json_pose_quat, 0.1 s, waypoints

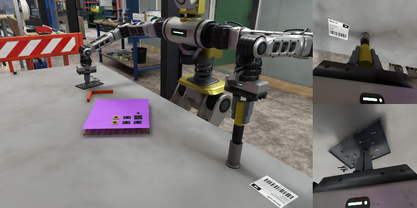R 413 -535 16, 0 -15 -99, 100 0 0, 2. L 275 522 172, 2 1 -100, 0 -100 -1, 30. Base. Camera 836 921 485, -50 -77 -39, -84 55 0
{"right": {"position": [0.413, -0.535, 0.016], "rotation": [0.053, 0.705, 0.705, -0.055], "gripper": 0.002}, "left": {"position": [0.275, 0.522, 0.172], "rotation": [0.004, -1.000, -0.001, -0.008], "gripper": 0.030}, "base": [0.000, 0.000, 0.000]}

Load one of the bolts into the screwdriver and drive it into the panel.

{"right": {"position": [0.413, -0.534, 0.017], "rotation": [0.054, 0.704, 0.705, -0.059], "gripper": 0.000}, "left": {"position": [0.275, 0.521, 0.172], "rotation": [0.002, -1.000, 0.000, -0.008], "gripper": 0.020}}
